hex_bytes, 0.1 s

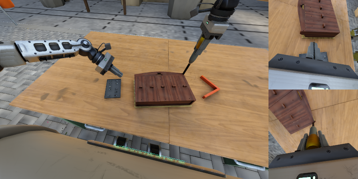R 307 240 405, 0 100 0, 20 0 98, 34. L -80 365 361, 72 68 -15, -20 0 -98, 2. Base. Head 11 55. Camera 1228, 0 82 58, 100 0 0

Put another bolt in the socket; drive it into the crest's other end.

800800800800800800C6B800800800800800800FFF800800800800800
